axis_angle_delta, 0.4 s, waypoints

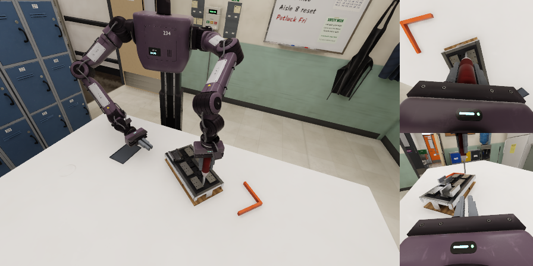R 467 7 108, 49 86 -16, 87 -50 0, 7. L 629 300 195, 1 0 -100, 24 -97 0, 33. Base. Camera 1137 272 753, -79 -2 -61, -9 99 9

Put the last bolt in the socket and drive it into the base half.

right position: 0.0 0.0 0.0; gripper: 0.9
left position: 0.0 0.1 -0.3; gripper: 2.3
base: 0.0 0.0 0.0
